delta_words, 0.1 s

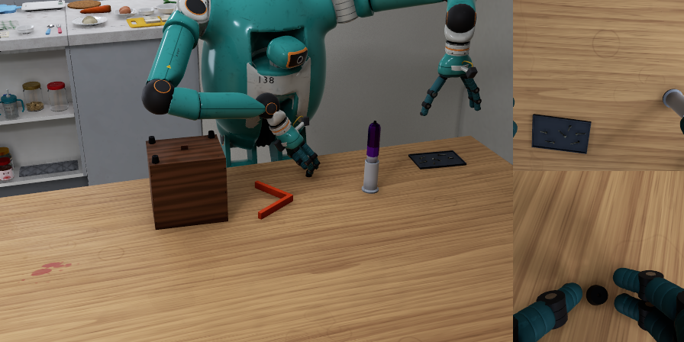R 141 860 1744, 51 85 10, 51 -21 -83, 24, tips 0 -22 145, 12 20 146, -12 20 146. L 504 638 1638, 1 100 0, -96 1 -26, 126, tips 0 75 145, 12 -74 147, -12 -74 147. Base. Camera 1650, -1 45 89, 100 1 0

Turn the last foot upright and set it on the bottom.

R left 1 up 4 tipnear 3 tipleft 16 close 1t500500500i500500500m500500500 L right 0 tipaway 0 B500500500
